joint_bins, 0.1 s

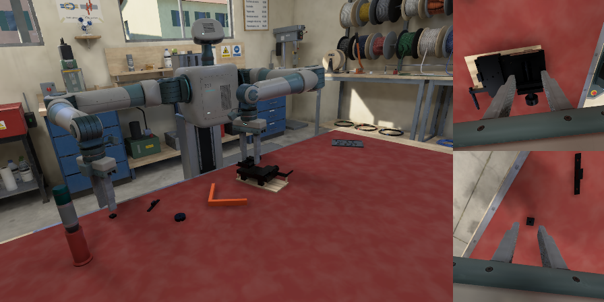R joints 90 94 -94 106 -91 86 76, 406 -635 50, -1 0 -100, 90 43 0, 38. L joints 93 4 -93 103 -88 86 22, 487 -100 81, 0 0 -100, -97 -24 0, 51. Torso joints 585. Base. Camera 1245 -705 481, -79 51 -35, 57 82 -7

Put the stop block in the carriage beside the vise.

125 128 125 128 127 121 126 57 127 128 127 128 127 127 128 80 128 128 128 128
